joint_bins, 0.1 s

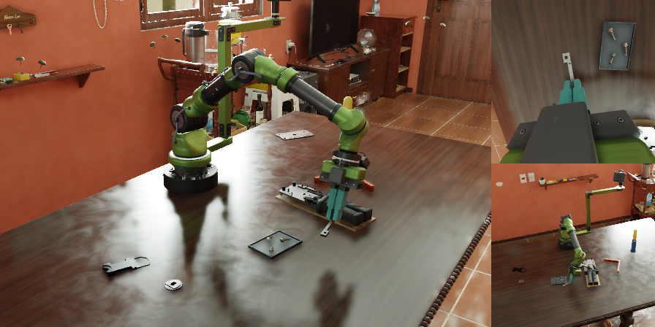R joints 10 48 13 68 -53 79 75, 539 -99 90, 0 -32 -95, -100 -5 2, 6. Camera 1021 -1156 658, -54 76 -36, 82 58 1

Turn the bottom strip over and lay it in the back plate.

137 123 136 136 138 124 117 16
